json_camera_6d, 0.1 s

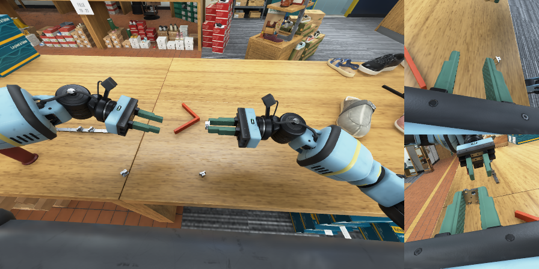R 29 -25 393, -100 -5 2, 5 -79 61, 19. L -138 -31 426, 93 26 27, -4 80 -60, 33. Base. Camera 1232, 0 -60 -80
{"right": {"position": [0.029, -0.025, 0.393], "rotation": [0.010, -0.605, -0.796, 0.049, -0.795, 0.605], "gripper": 0.019}, "left": {"position": [-0.138, -0.031, 0.426], "rotation": [0.375, -0.548, -0.748, -0.043, 0.796, -0.604], "gripper": 0.033}, "base": [0.000, 0.000, 0.000]}

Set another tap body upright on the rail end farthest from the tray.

{"right": {"position": [0.029, -0.025, 0.393], "rotation": [0.008, -0.606, -0.795, 0.048, -0.794, 0.606], "gripper": 0.000}, "left": {"position": [-0.091, -0.028, 0.409], "rotation": [0.217, -0.584, -0.782, -0.043, 0.795, -0.606], "gripper": 0.033}, "base": [0.000, 0.000, 0.000]}
